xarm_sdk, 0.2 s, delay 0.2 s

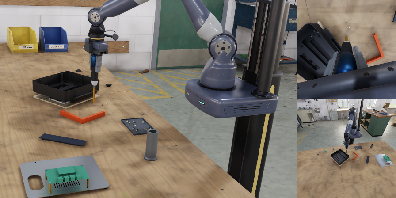R 518 -251 171, 0 0 -100, -29 96 -1, 34. Base. Camera 1024 1420 664, -39 -86 -33, -92 39 8
arm.set_servo_cartesian([518.4, -250.6, 171.5, -179.7, 0.1, -163.2])
arm.set_gripper_position(263)
base.move(0.0, 0.0, 0.0)

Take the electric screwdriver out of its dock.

arm.set_servo_cartesian([517.1, -251.0, 171.5, -179.7, 0.1, -163.2])
arm.set_gripper_position(2)
base.move(0.0, 0.1, 0.0)
